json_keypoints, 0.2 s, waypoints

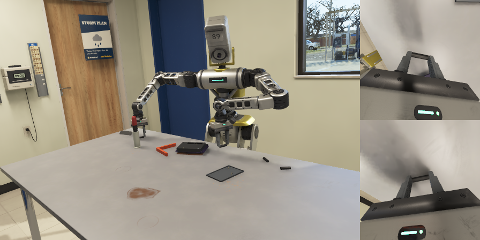R 226 -561 22, 0 0 -100, 79 -61 1, 43. L 344 118 74, -1 2 -100, 83 -56 -2, 43. Base. Camera 1635 713 549, -81 -54 -23, -53 84 -9
{"right": {"points": [225.9, -561.0, 141.6, 201.4, -542.2, 21.5, 251.4, -580.4, 21.8]}, "left": {"points": [345.1, 115.8, 193.7, 370.4, 100.8, 73.2, 318.1, 135.9, 74.3]}, "base": [0.0, 0.0, 0.000]}

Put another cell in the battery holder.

{"right": {"points": [226.9, -561.6, 142.0, 205.3, -544.2, 22.0, 249.1, -577.6, 21.9]}, "left": {"points": [324.9, 15.5, 203.5, 339.6, 0.1, 82.3, 305.6, 43.4, 85.2]}, "base": [-0.6, 0.1, 0.000]}
